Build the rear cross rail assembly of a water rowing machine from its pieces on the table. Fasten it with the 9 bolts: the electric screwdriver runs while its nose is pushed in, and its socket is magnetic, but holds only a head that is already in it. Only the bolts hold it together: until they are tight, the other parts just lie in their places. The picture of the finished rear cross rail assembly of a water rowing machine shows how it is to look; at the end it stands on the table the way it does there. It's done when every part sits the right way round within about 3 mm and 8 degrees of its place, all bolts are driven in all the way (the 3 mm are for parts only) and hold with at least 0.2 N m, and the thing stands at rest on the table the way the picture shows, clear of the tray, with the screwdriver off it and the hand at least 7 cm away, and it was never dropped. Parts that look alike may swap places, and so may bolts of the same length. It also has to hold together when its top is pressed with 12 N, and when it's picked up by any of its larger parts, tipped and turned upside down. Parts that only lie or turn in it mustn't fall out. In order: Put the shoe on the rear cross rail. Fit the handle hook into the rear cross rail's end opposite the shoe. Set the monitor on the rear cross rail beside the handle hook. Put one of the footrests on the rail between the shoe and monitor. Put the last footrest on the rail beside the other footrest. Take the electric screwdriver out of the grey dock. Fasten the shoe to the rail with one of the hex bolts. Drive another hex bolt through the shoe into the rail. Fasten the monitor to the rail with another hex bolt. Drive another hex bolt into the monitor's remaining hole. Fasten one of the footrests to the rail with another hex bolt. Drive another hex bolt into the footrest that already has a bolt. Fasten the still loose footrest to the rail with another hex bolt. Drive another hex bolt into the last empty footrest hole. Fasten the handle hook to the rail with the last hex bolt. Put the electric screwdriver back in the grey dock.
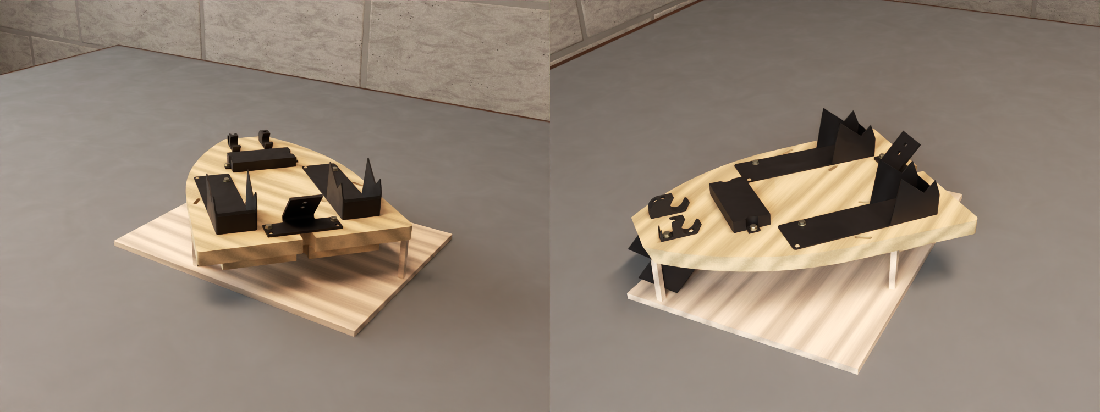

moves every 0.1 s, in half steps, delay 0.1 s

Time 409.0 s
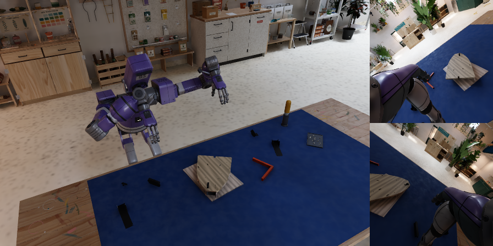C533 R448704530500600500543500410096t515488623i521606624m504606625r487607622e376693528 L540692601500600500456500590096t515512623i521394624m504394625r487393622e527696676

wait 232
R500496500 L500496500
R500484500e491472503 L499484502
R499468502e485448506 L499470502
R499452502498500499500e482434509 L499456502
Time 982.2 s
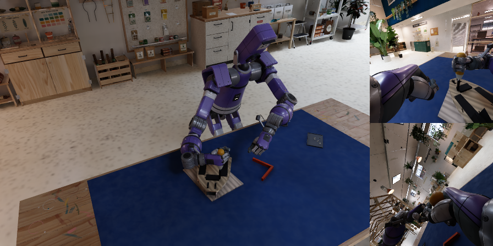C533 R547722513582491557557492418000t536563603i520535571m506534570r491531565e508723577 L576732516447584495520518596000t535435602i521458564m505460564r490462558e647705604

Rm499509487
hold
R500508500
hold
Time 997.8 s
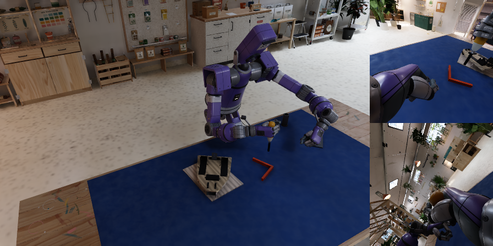C533 R622707548587488548547492412000t536563603i520535571m506534570r491531565e534750604 L661749555440576526520483596000t535435602i521458564m505460564r490462558e689709639

R593540550499506502500e509506511 L531510514506500502500
R592544547r498510490e513504506 L515506507
R587548543499504502500e509500497 L506502502
R575544535499504502500e509498490
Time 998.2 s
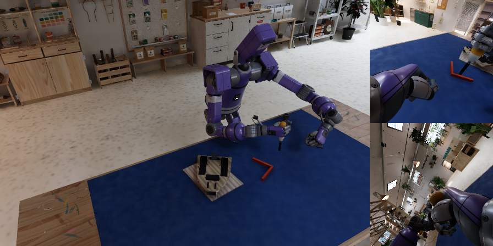C533 R641715558588488545544492411000t536563603i520535571m506534570r491531565e537751606 L667751558439574528521480596000t535435602i521458564m505460564r490462558e689708639

R561538526499504502500e512496489
R544526519499504502500e511496491
R529516514
Re502498494
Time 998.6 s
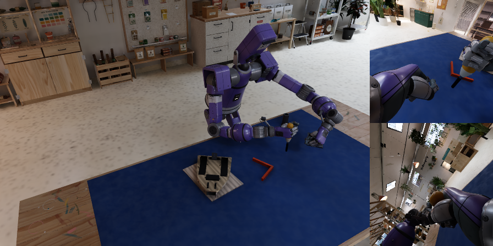C533 R653721564590488543542492410000t536563603i520535571m506534570r491531564e540750605 L667751558439574528521480596000t535435602i521458564m505460564r490462558e689708639

R504504501m500509487r499511491
hold
hold
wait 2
B500503500
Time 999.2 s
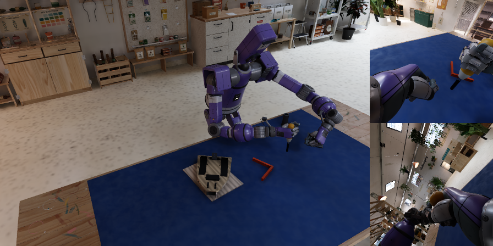C533 R654722564590488543542492410000t536563603i520535571m506534570r491531565e540750604 L667751558439574529521480596000t535435602i521458564m505460564r490462558e689708639

Rr500511491 B500507500
B500512500
B500516500
B500519500
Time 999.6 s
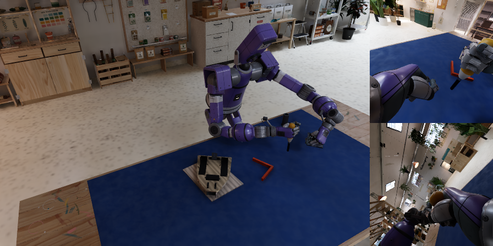C533 R656722565590488543542492410000t536563603i520535571m506535570r491531565e542750605 L669751559439574529521480596000t535435602i521458564m505460564r490462558e691708640

B500523500
Rr499510490 B500526500
B500529500
B500532500
